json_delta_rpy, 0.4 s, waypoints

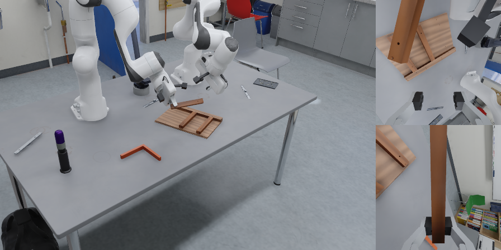R 480 -142 172, 79 -2 -62, 57 -34 75, 16. L 507 31 247, -50 0 -87, -87 0 50, 46. Camera 1582 -1088 986, -61 58 -54, 67 74 4

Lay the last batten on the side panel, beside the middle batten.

{"right": {"position": {"x": -13.7, "y": 71.2, "z": 17.0}, "rotation": {"roll": -8.2, "pitch": -7.0, "yaw": 22.5}, "grip": 0.01}, "left": {"position": {"x": 0.0, "y": 0.0, "z": 0.1}}}
